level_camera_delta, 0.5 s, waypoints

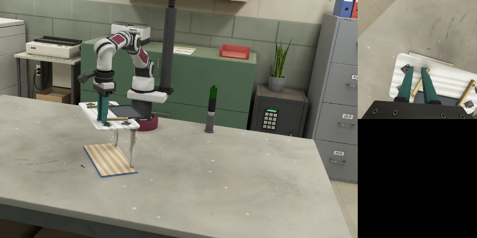R -229 461 1306, -1 100 1, -60 -2 80, 21. Camera 669, 3 32 95, 100 -9 0

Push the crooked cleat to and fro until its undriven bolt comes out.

R503501499499500499507
